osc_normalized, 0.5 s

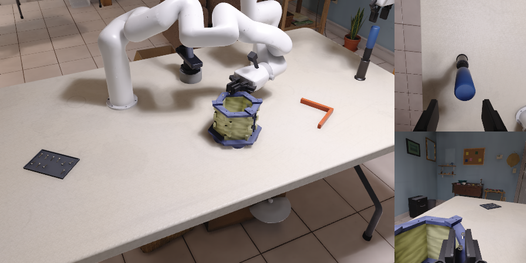R 362 8 912, 34 -94 4, -94 -34 4, 12. L 305 697 1045, 0 0 -100, 10 -99 0, 56. Camera 1307 -566 1572, -72 33 -62, 42 91 0

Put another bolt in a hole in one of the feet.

[-0.003, -0.014, 0.113, 0.018, 0.007, 0.007, 0.72, 0.000, 0.000, 0.000, 0.000, 0.000, 0.000, -0.25]
